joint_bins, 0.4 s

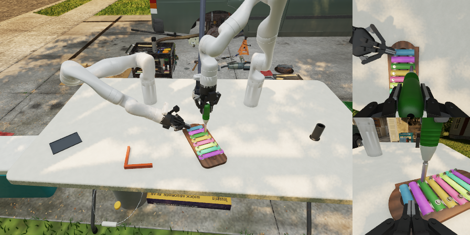R joints -41 81 -52 128 -43 9 153, 352 -73 44, -7 89 -46, 100 8 0, 0. L joints 22 29 -31 98 17 58 -83, 380 27 183, 0 0 -100, -41 91 0, 36. Camera 1209 -29 790, -78 -9 -62, -9 100 -3

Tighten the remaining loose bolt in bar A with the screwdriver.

128 128 128 128 128 128 128 0 128 128 128 128 128 128 128 78
